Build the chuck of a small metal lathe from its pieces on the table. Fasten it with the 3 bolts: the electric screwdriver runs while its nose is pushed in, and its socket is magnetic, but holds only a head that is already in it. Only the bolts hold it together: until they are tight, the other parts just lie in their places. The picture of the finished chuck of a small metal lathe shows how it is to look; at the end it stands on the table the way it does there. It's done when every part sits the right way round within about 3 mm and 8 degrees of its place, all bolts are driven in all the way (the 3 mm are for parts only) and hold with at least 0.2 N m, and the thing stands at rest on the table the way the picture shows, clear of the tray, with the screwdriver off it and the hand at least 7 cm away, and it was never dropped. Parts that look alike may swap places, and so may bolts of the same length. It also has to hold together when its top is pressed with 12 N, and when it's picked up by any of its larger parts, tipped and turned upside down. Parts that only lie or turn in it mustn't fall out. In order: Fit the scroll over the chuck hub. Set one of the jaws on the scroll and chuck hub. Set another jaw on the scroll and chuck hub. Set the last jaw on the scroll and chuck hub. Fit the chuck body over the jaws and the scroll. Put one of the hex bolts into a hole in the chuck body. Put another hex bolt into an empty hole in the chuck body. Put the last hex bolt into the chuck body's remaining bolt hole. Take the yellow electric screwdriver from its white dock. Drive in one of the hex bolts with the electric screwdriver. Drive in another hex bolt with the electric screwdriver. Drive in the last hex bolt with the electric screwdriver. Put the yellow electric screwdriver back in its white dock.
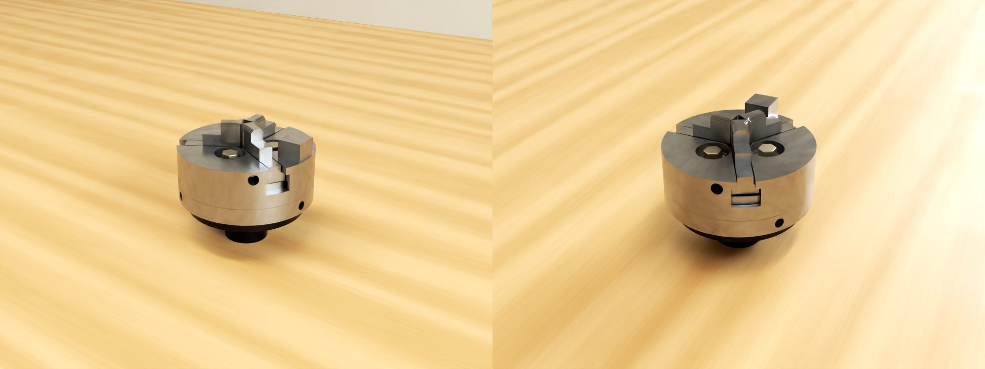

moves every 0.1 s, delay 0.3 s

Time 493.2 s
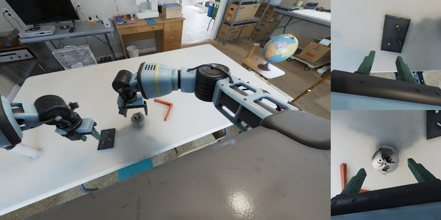C553 R460623333500600500401500487100e536558320 L416622299500600500599500511050e374534243 E480553

hold
hold
hold
hold
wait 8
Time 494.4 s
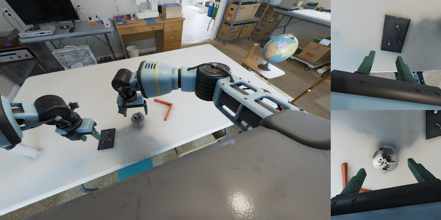C553 R460623334500600500401500487100e536558320 L416622299500600500599500511050e374534243 E480553

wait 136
L502500502
L506500505
L508500508
L509500509
L508500507
hold
hold
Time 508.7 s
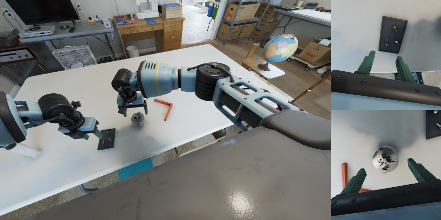C553 R460623333500600500401500487100e536558320 L419622301500600500599500511050e376535247 E480553

hold
hold
hold
hold
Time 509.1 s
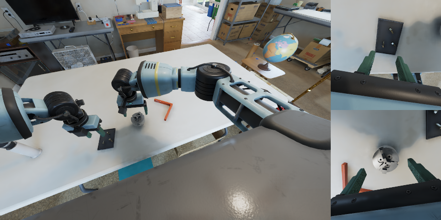C553 R460623334500600500401500487100e536558320 L420622303500600500599500511050e377535248 E480553

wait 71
L500500500500500500503
L500501501500497500500
L500502503500493500492
L501506507500486500500
L502509511500478500489
L502512514500470500500
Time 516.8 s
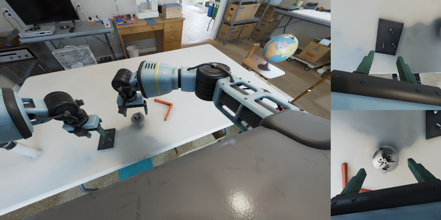C553 R460623334500600500401500487100e536558320 L420622303500600500599500516051e377535248 E480553

L503513516500465500495e511506514
L504514515500466500500
L503512513500470500500
L501509510500477500500
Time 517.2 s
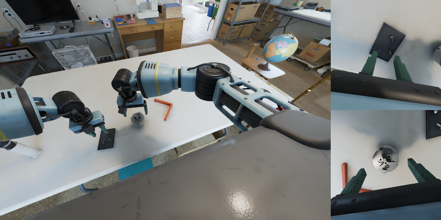C553 R460623334500600500401500487100e536558320 L421627309500600500583500555035e381538253 E480553

L501506507501485500500
L501503504501493500500
L500501501
L500500500500500500500
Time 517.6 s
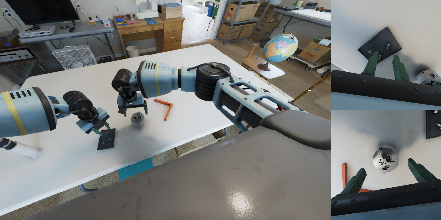C553 R460623334500600500401500487100e536558320 L422632314500600500559500581035e384541257 E480553

hold
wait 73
L500502500500500500494
L500506500
L500512500500499500484
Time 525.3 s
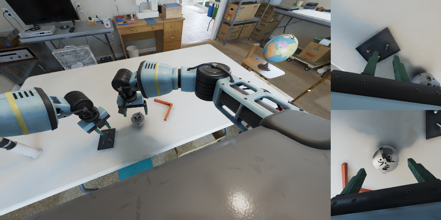C553 R460623334500600500401500487100e536558320 L422632314500600500557500582035e384541257 E480553

L500517500500498500500
L500519501500499500497
L499518501
L499514501
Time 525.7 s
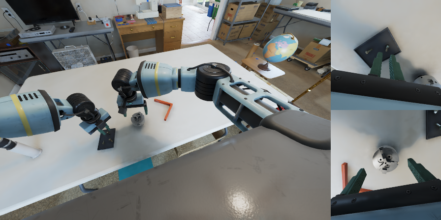C553 R460623334500600500401500487100e536558320 L422637314500600500556500583018e385544258 E480553

L500511500500499500500
L501508500
L500506500
hold
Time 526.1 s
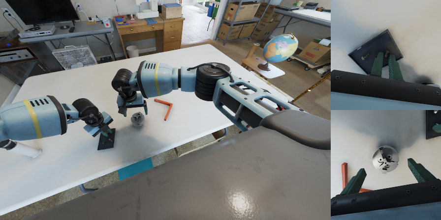C553 R460623334500600500401500487100e536558320 L422643314500600500556500583015e386548259 E480553

L500501500
hold
hold
hold
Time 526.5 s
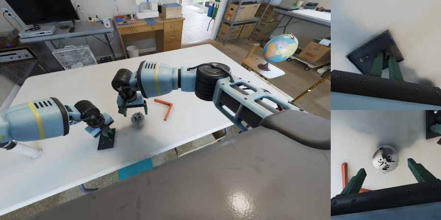C553 R460623334500600500401500487100e536558320 L422645314500600500556500583015e386549259 E480553

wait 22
L500500500500500500485
hold
hold
hold
hold
hold
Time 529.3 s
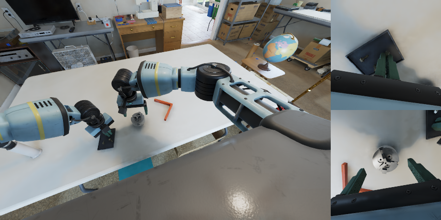C553 R460623334500600500401500487100e536558320 L422645314500600500556500583003e386549259 E480553

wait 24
R500500500500500500503
R500499500500502500500 L500497500
R499498499500506501490 L500493500
R498495499499512502500 L500485500e498487499
R498492498498519504482 L500476500
R498489498497526505500 L500468500500501500500
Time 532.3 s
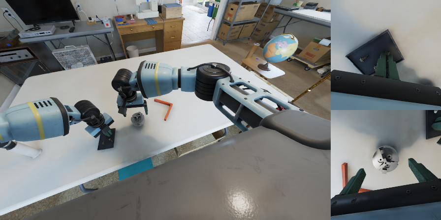C553 R460623333500600500401500490103e536558320 L422644314500600500556500583003e386548259 E480553

R497487497495531506492 L501464500500502500500
R496487496494533506500 L502466500501506499500
R495486496493533505492 L503471501501511496500
R495486497492534505500 L504478502502517494500
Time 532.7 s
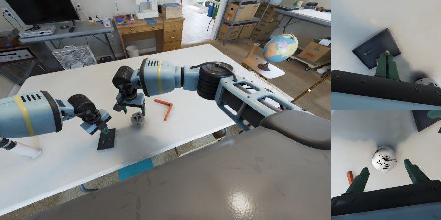C553 R459619333493600497403494522077e539557322 L422632314500600500556500583003e384540257 E480553

R495485497491534505491 L506484504505523493500
R496485496490533504500 L509490505507528492500
R497485496489533504492 L510493505509531491500
R497485496489533504500 L510495505510532491500e492507490
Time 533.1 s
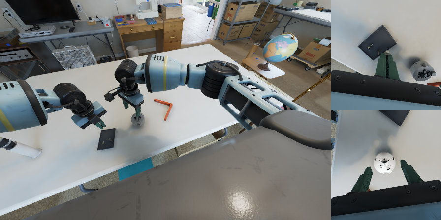C553 R457612331482598493427492568061e544558323 L424621315507600503572493569003e380537253 E480553

R496484496488533503492 L510495505512533491500
R496484497486532503500 L510494505514533492500
R496485497485532503491 L511495504515533493500
R497485498485532502500 L511494504517532494500
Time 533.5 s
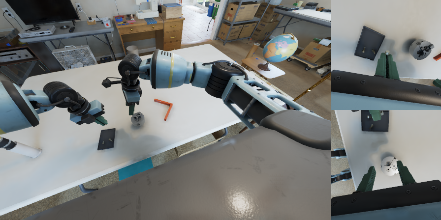C553 R456606329472595488469502595044e548558323 L428618317523597510593475528003e377541249 E480553

R497485497484531501492 L510494504518531494500
R496485496483530501500 L510494504519531494500
R495485497483530501495 L510494504520530495500
R495489497484527501500 L509494504522529496500e496513492
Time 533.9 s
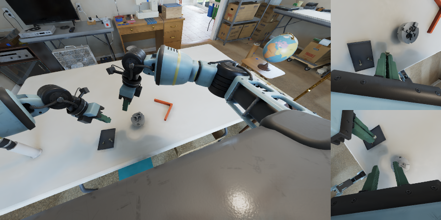C553 R454599328461591484516524596027e551559324 L432615319539590517590466474003e374547244 E480553

R494496496487521500500 L510493505523528496500
R491504495490515500500 L509494505523525496500
R488511495494509500500 L507495504521522497500
R488517495497504500500 L505496503516516498500
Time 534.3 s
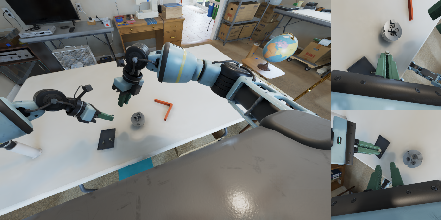C553 R452594327453586480552545572021e553560324 L437612321554581523566476429003e372553241 E480553

R489517495499501500503 L504497502511510499500
R491514496 L502499500506505500500
R494510497500500500496 L501500499502502500500
L500500500
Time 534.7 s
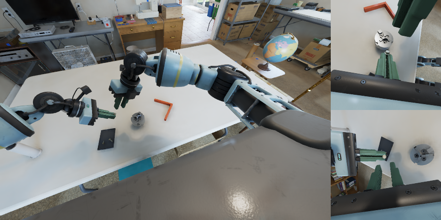C553 R447599324450584479560551561021e549564322 L440610323565571527541497409003e372558239 E480553

hold
R500500500
hold
hold
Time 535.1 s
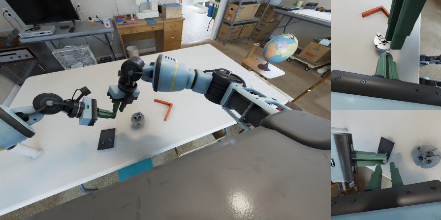C553 R445602323450584479560551561020e548565322 L440610323566570527539500408003e372558238 E480553

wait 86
R499502500
R497504499
R495507497
R494509497500500501500
R495509498
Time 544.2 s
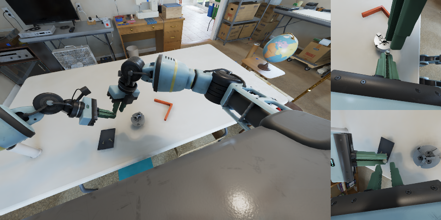C553 R445603323450584479560551562020e547565322 L440610323565570527539500408003e372558238 E480553

R497507499
R498503499
hold
hold
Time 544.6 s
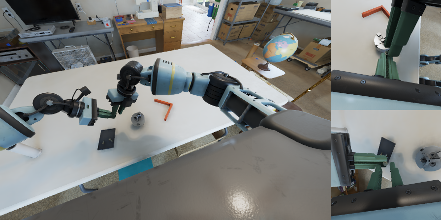C553 R443606322450584479560551562020e546567321 L440610323566570527539500408003e372558238 E480553

R500500500
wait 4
R500500500500500500480
hold
hold
hold
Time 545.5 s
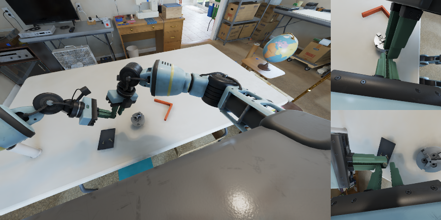C553 R442607322450584479560551562020e546567321 L440610323566570527539500408003e372558238 E480553

hold
hold
hold
hold
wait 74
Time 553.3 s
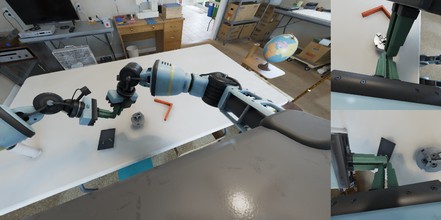C553 R442607322450584479560551562007e546567321 L440610323565571527539500408003e372558238 E480553

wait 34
L500500500500500500509
hold
L500500500500500500514
L500500500500500500507
hold
L497497498
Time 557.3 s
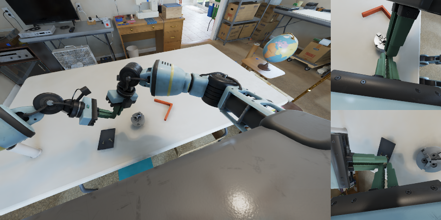C553 R442607322450584479560551562007e546567321 L440610323565571527539500408018e372558238 E480553

L494493496500501500507
L488487494501501500500
R500501500499501499500 L483483492502502502506
R502502500498504497500 L483488491504507507500
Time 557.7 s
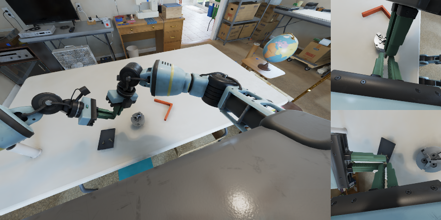C553 R442607322450584479560551562007e546567321 L439608322565571527538500408013e371558237 E480553

R503503501497508495500 L486497491508514512500
R505504503496513492500 L488506491510520516500e499491500
R506505504494517489500 L489510491512524519505
R507507505493522487500 L490512491511526520500
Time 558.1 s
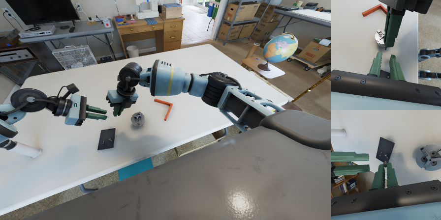C553 R443607322452585479566551556007e545567321 L432604318561575525527510404019e369554233 E480553

R509509505493527485500 L490513491510528521500
R511509505494530484500 L490512492509529520500
R512508506494531483500 L490512491507529519504
R511508506495532484500 L490512491505529518500
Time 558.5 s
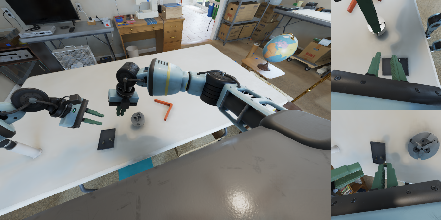C553 R446611324463592485588540526007e543565321 L427609314545587518483528405024e369552235 E480553

R511507506497533485500 L490512491504530517500e504493509
R511507506499533485500 L491512491502531517500
R511507507500533486500 L491511491501532516505
R510509506501531488500 L491512491499531515500
